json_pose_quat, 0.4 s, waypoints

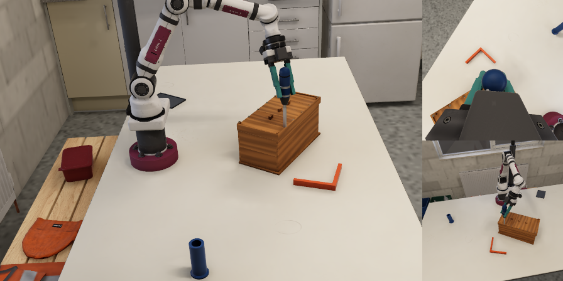R 460 -88 276, 18 -46 -87, -93 -37 0, 34. Camera 363 -1603 975, -8 87 -49, 100 5 -8
{"arm": {"position": [0.460, -0.088, 0.276], "rotation": [0.142, 0.801, -0.542, 0.210], "gripper": 0.034}}

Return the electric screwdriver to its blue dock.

{"arm": {"position": [0.460, -0.088, 0.282], "rotation": [0.142, 0.801, -0.541, 0.212], "gripper": 0.000}}
